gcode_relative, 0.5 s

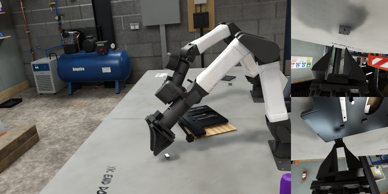R 464 -31 63, 42 24 -88, -44 90 3, 22. L 491 372 43, 67 39 -63, -48 87 2, 35. Camera 276 1222 540, 25 -91 -32, -97 -23 -10

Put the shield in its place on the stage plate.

T1 G91 G1 X5.6 Y-1.6 Z-10.7 A-0.9 B-2.2 C1.6 S18.5
T2 G91 G1 X4.0 Y11.3 Z-10.5 A-1.5 B0.3 C6.2 S34.2
